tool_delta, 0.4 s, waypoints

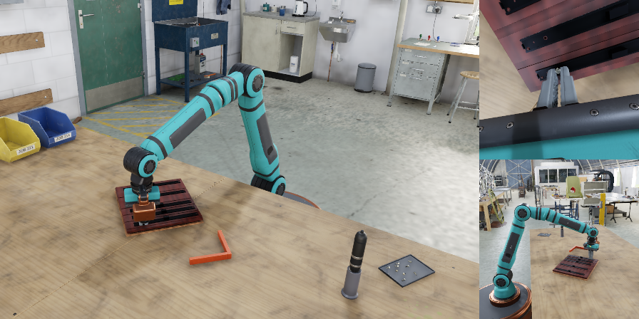R -289 821 1218, -1 100 2, 96 1 27, 6. Base. Camera 858, 2 43 90, 100 -5 0

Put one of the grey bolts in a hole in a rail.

R502494502498500602501 B500499500
